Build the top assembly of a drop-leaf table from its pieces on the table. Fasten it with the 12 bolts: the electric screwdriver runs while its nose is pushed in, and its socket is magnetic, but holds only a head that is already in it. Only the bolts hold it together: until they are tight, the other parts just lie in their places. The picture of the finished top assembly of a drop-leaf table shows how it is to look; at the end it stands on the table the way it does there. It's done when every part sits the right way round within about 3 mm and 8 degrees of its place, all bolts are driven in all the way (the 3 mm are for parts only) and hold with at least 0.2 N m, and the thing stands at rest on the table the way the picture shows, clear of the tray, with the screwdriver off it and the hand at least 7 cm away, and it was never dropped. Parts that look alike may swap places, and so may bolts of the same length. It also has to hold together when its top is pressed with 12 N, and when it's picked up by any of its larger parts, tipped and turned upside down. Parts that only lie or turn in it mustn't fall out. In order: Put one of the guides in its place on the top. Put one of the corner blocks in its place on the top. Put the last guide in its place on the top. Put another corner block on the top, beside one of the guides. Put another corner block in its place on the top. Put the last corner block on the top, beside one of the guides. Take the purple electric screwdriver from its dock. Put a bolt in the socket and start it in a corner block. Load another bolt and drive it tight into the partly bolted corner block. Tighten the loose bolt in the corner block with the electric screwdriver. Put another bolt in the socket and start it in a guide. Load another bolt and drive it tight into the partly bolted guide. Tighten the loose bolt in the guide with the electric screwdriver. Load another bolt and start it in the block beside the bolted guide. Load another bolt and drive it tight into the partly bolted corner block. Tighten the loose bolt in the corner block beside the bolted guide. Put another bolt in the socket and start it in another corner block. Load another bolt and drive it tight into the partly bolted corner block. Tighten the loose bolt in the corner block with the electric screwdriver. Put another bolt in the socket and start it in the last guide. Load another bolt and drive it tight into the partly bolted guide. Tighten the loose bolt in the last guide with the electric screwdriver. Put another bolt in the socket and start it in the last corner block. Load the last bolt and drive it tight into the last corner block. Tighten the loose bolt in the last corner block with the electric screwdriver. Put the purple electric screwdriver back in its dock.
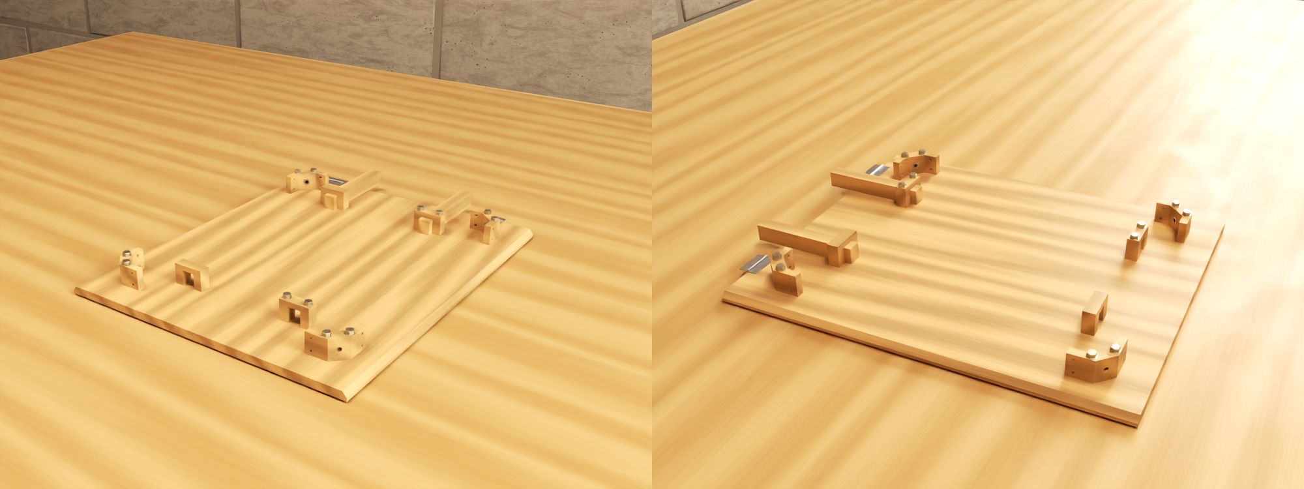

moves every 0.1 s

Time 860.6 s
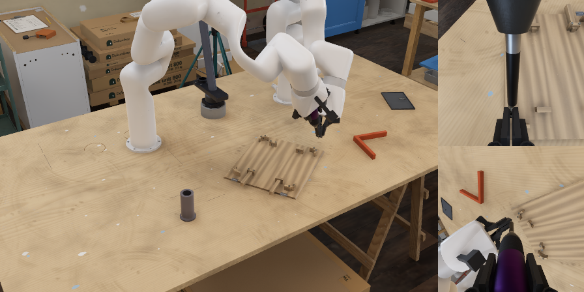C532 R572685592528581551425552459035e467613618 L585719616472582449412500547002e574602716

L499499499
hold
L499498500
L499498499
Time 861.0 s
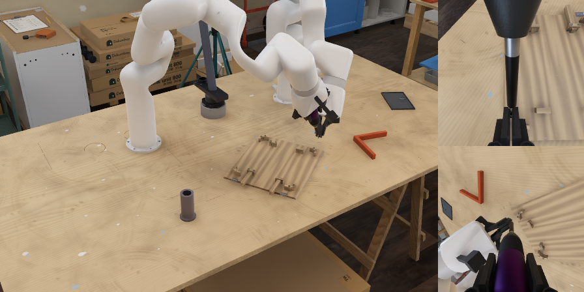C532 R572685592528581551425552459035e467613618 L585718616472582449412500547002e573602717

L499497499
hold
L500498499
hold
hold
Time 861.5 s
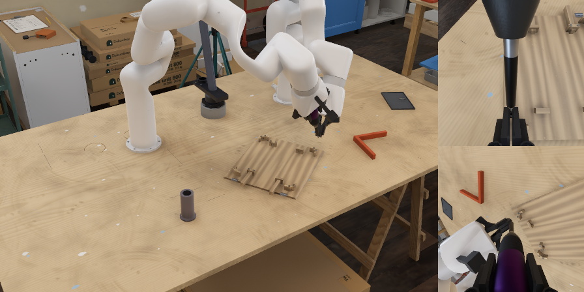C532 R572685592528581551425552459035e467613618 L585718616472582450412500547002e573602717

hold
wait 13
R500501501500499500500
R500500501498493496500
R499500501496487492500
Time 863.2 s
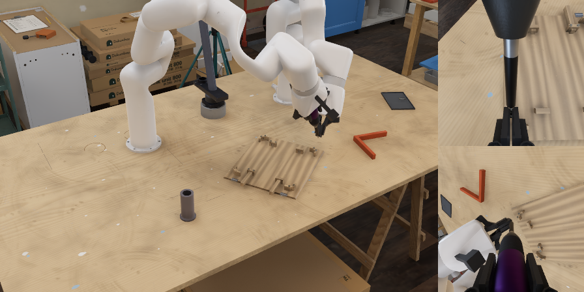C532 R572685592528582551429553454035e467613618 L585718616472582450412500548002e573602717

R499500501495482489500
R500500500494480488500
R500501500494479487500
R500501501493478487500
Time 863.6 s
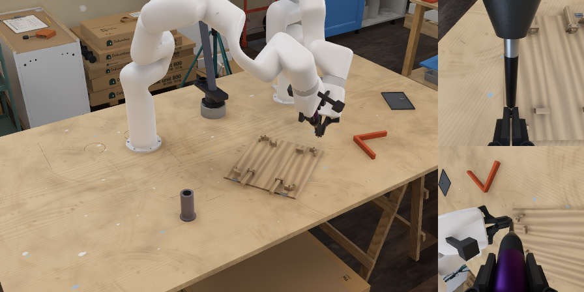C532 R572685592529581551456558432035e467613618 L585718616472582450412500548002e573602717

R500501501494478487500
R501500501493478487500
R501500501493478487500
R500500501494478487500
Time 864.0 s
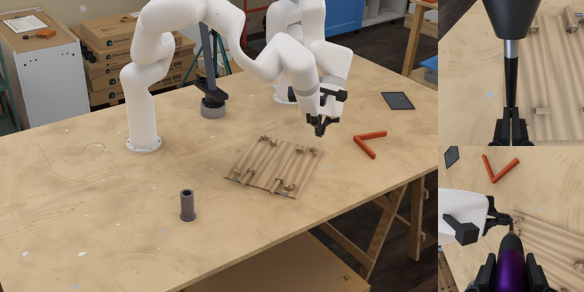C532 R572684592528581551492555417035e467613617 L585718616472582450412500548002e573602717

R500501501494479487500
R500500500495480488500
R501500501494482489500
R500499501495485491500
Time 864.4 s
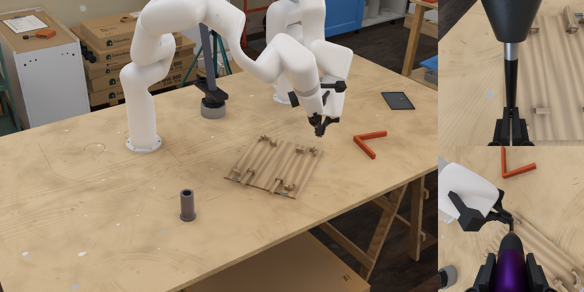C532 R572685592527581551524546414035e467614616 L585718616472582450412500547002e573602717

R500499500499495497500
R500500500502505503500
R501500500503506504500
R500499500501503502500
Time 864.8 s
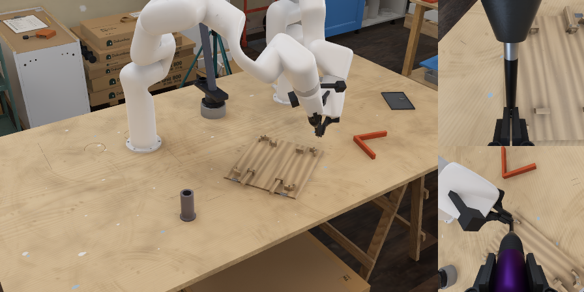C532 R572685592527581552521548415035e466614616 L585718616472582450412500548002e573602717

hold
hold
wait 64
L500500500500500500514
L500500500500500500506
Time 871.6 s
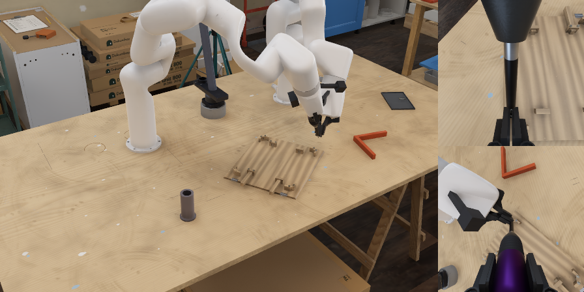C532 R572685592527581552520547414035e466614616 L585718616472582449412500548002e573602717

hold
hold
hold
R499495498 L501496503
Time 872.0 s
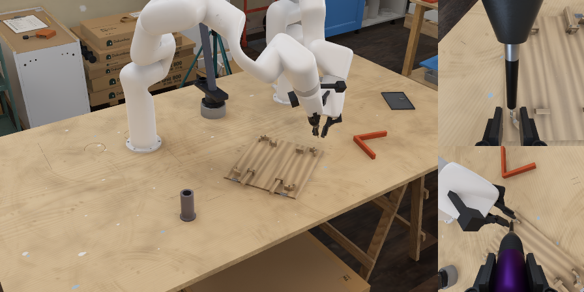C532 R572685592527581552520547414035e466614616 L585717616472582449412500548020e573602717

R497490495 L504491506
R488486492498500501500 L516490509501502498500
R476486492495500503500 L531493512502504495500
R463489496491500505500 L544497514503506492500
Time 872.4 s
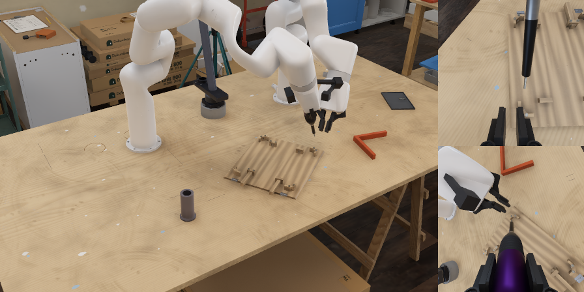C532 R567680590526583549520545413035e463612618 L591714619474583451413502550012e570602721

R454493501488500506500 L550501515503507491497
R448496503486500507500 L554504517504508490500
R447499503485500508500 L553505521504508490500
R446501502485500508500 L551504524504509490500
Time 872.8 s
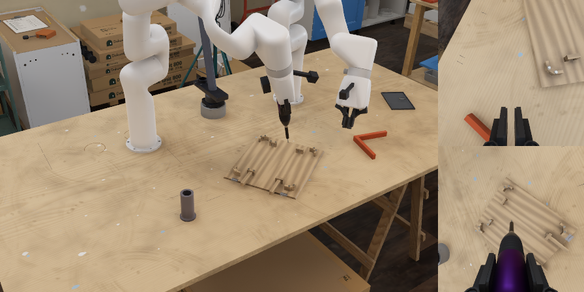C532 R547679591517593532515529406035e449604629 L612715626481589458420511559008e574602720

R446502503485499508500 L549504528505509490500
R446506502485500508500 L549502531505509490500
R449510502486500508500 L546501532505509490500
R455515501488500507500 L544500534505508490500
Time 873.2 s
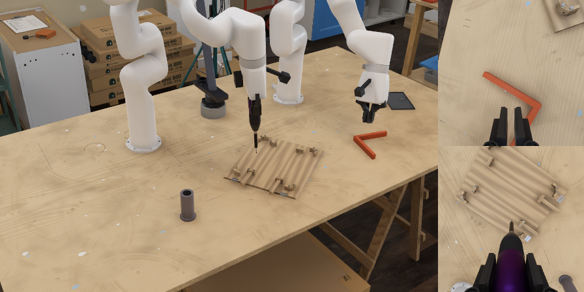C532 R525682592506599512513511401035e433602642 L633716638489593465431518570008e578602719

R462517502490499506500 L543499536506508491500
R475516501494500504500 L542499538506509492500
R487513501497500502500 L541500537506509491500
R496508500 L541500539506509491500
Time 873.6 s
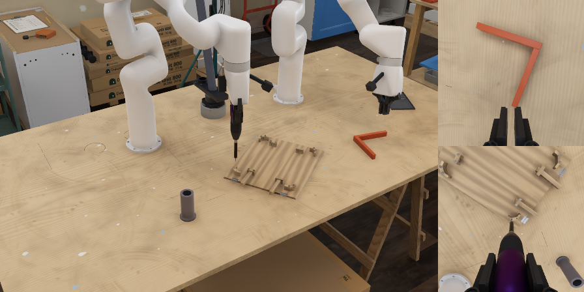C532 R514688592501600502513502401035e426602648 L651716653497596474443520580008e580602720

R499503501 L542500540506509492500
L543500544507509492500
L537502543507509493500
L535502543507509492500
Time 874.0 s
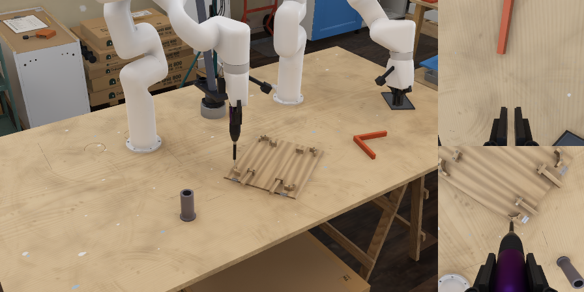C532 R513689593500600501514501401035e426602648 L668716670506598482457518588008e584603721

L533504545507509493500
L531505546507509493500
L529505548507509493500
R500499500499500500500 L525508550508509493500
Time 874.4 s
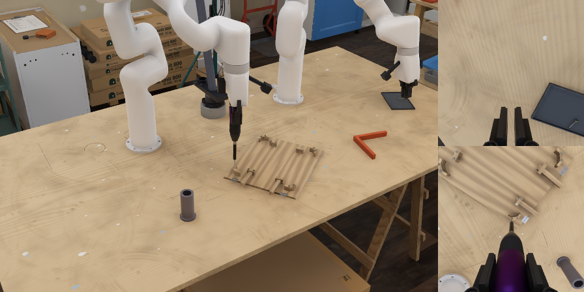C532 R514689593500600502514501401035e426602648 L682718690514599491471513595008e589603722

L520510549507509494500
L518512553508508494500
L515513555508508494500e512503509
L513513548507508494500
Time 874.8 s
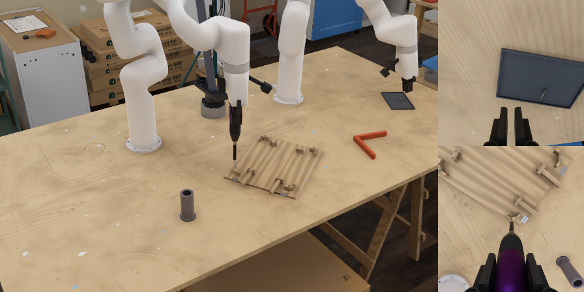C532 R514689593500600501513501401035e426603648 L690723711522598499484504599008e594604724

L509514540505506496500
L506515523503504497500
L502514511
L500511501
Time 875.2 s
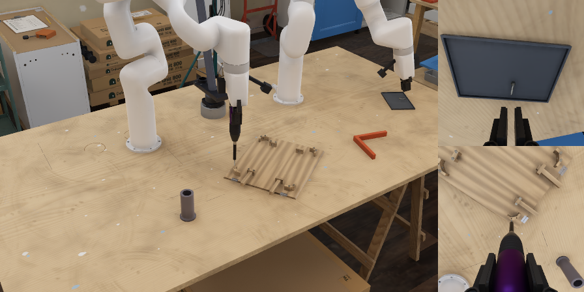C532 R513689593500600501514501401035e426603648 L693729722526597502490500599008e599606726

L500504500501500500500
hold
hold
hold
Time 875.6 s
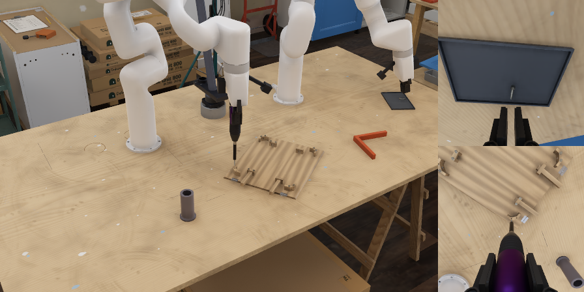C532 R514689593500600501514501401035e426603648 L693730722526597503490500599008e600606725

hold
L500500500
hold
hold
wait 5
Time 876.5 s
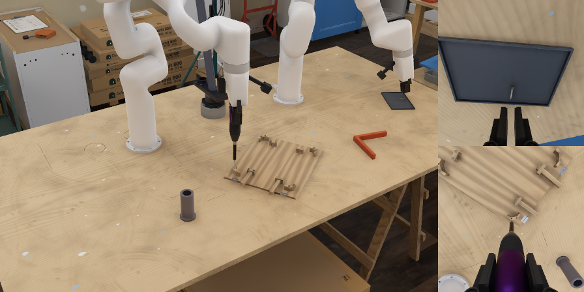C532 R514689593500600501514501401035e426603648 L693730722526597503490500599008e600606725

hold
hold
hold
hold
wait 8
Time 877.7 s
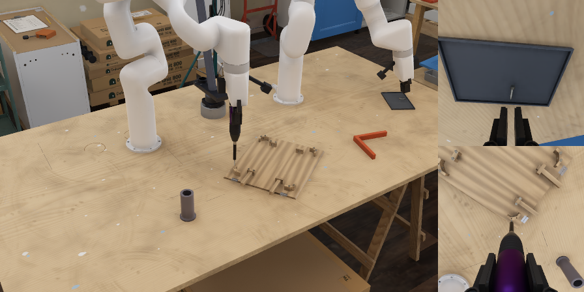C532 R514689593500600501514501401035e426603648 L693730722526597503490500599008e600606725

hold
hold
hold
hold
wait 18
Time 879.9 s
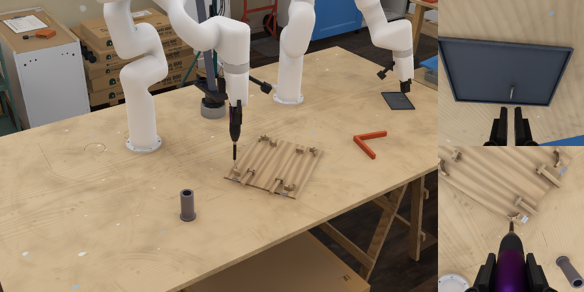C532 R514689593500600501514501401035e426603648 L693730722526597503490500599008e600606725

hold
hold
hold
hold
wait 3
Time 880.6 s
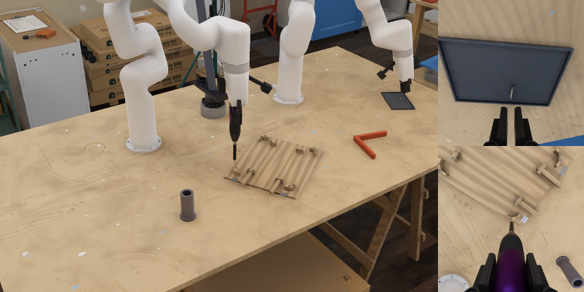C532 R514689593500600501514501401035e426603648 L693730722526597503490500599008e600606725

hold
hold
hold
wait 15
R501500500 L500502500
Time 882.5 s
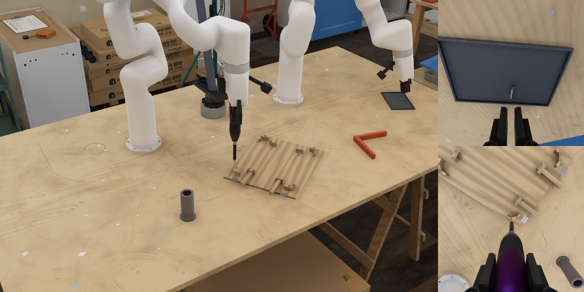C532 R514689593500600501514501401035e426603648 L693730722526597503490500599008e600606725

R501502500 L501507500
R501503501 L502512501
R500502501 L502514501
R500502500 L501513501
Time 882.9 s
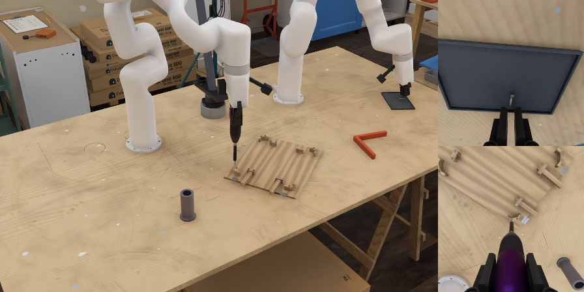C532 R514691593500600501514501401035e426602648 L693735723525597503490500600008e604608725

L501510500
R500501500 L501507500
R500501500 L500504500
L500504500e503501504
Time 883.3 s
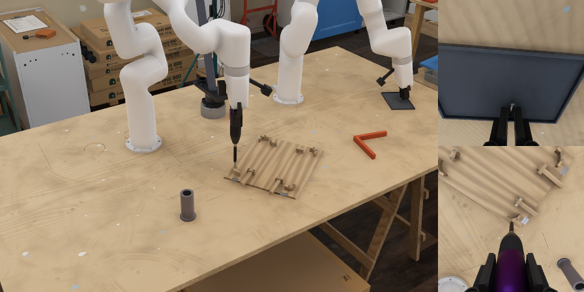C532 R514692593500600501514501401035e426602648 L693738723526597503490500600008e607609725

R500501500 L500502500
R500501500
L500501500
R500500500
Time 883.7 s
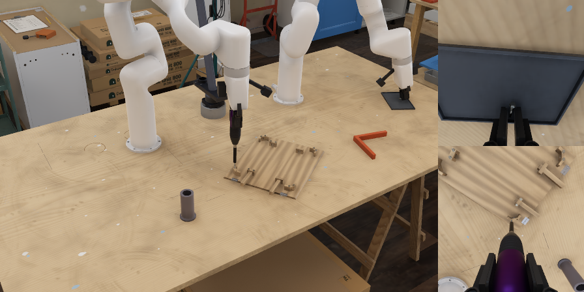C532 R514692593500600501514501401035e427602648 L693738723526597503490500600008e607609726

R500500500
R500501500
R500501500 L500499500500500500497
hold
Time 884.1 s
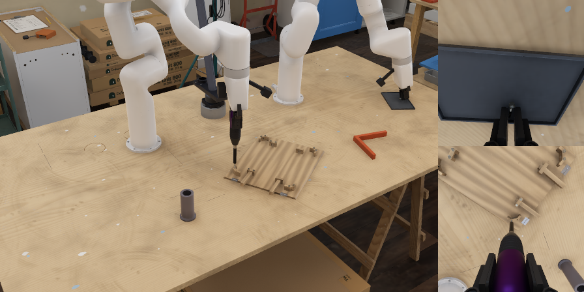C532 R514693593500600501514501401035e427602647 L693738723526597503490500599004e607609726

L500502500
hold
hold
L499502500
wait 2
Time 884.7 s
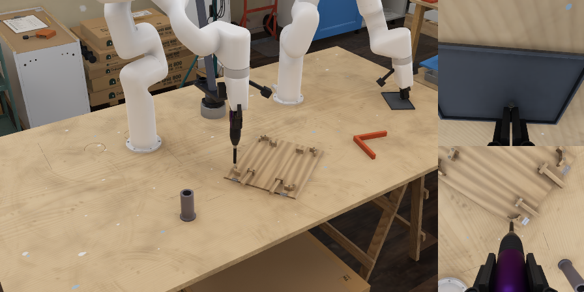C532 R514693593500600501514501401035e427602647 L694738723526597503490500599002e607609726

hold
hold
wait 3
R500500500
hold
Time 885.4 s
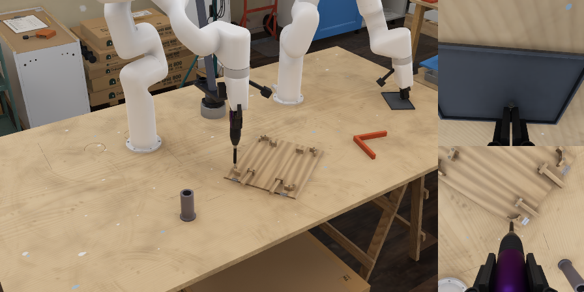C532 R514693593500600501514501401035e427602647 L694738723526597503490500599002e607609726

hold
hold
hold
hold
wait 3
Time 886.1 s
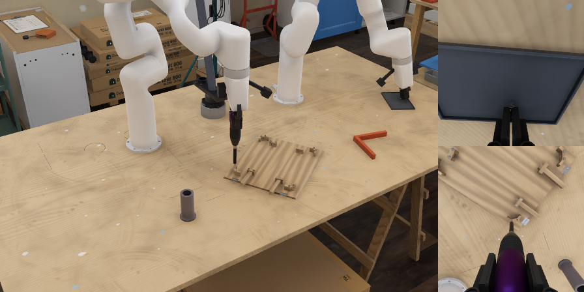C532 R514693593500600501514501401035e427602647 L694738723526597503490500599002e607609726

hold
hold
hold
hold
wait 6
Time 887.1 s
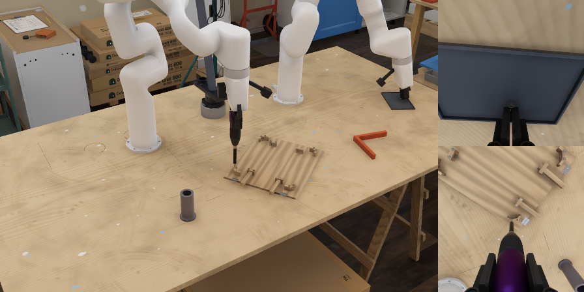C532 R514693593500600501514501401035e427602647 L694738723526597503490500599002e607609726

hold
hold
hold
hold
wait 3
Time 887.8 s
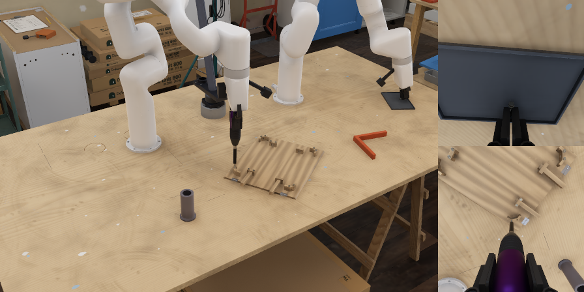C532 R514693593500600501514501401035e427602647 L694738723526597503490500599002e607609726

hold
hold
hold
hold
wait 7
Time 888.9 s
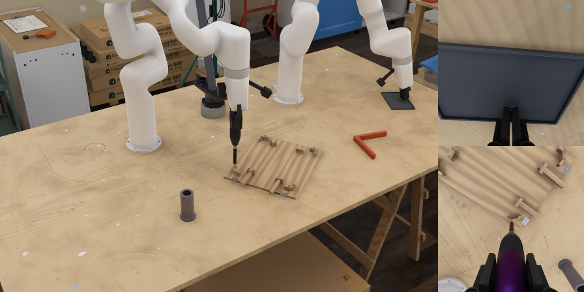C532 R514693593500600501514501401035e427602647 L694738723526597503490500599002e607609726

hold
hold
hold
hold
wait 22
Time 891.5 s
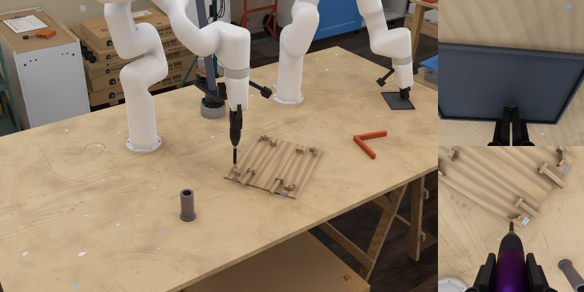C532 R514693593500600501514501401035e427602647 L694738723526597503490500599002e607609726

R500500500 L499497500
R500501499 L499490499
R499503499 L498482491499499500500
R499504500 L495479479497497502500
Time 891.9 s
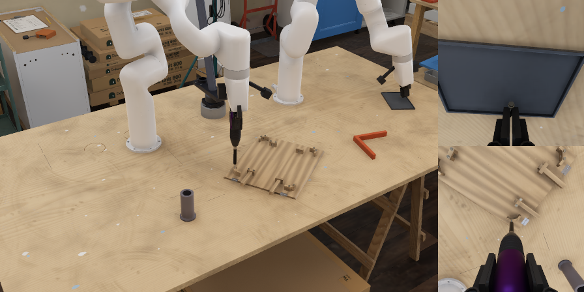C532 R514694593500600501514501401035e427602647 L693734722526597503489500599002e604608726

R499504500 L490481464495494504500
R500503500 L487484454494493504500
R500502500 L484487446493492505500
R500501500 L483490448493491506500
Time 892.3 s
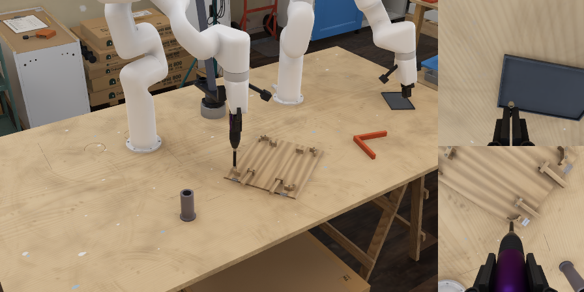C532 R514696593500600501513501401035e428602647 L688727704520598497480508598002e597605723

R500501500 L481490449492491506500
R500501500 L477491450492491507500
R499502500 L473493452493491507500
R499501500 L470495453493491507500
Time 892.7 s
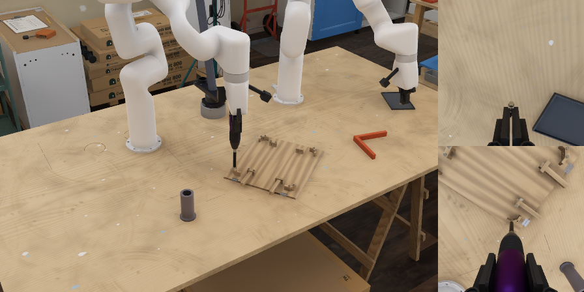C532 R514696593500600501514501401035e428602647 L678724684512599488466515593002e592604721

R499503500 L466495454493491507500
R499504501 L464497458493491508500
R499505501 L462498458493491508500
R499505501 L461500460494491508500
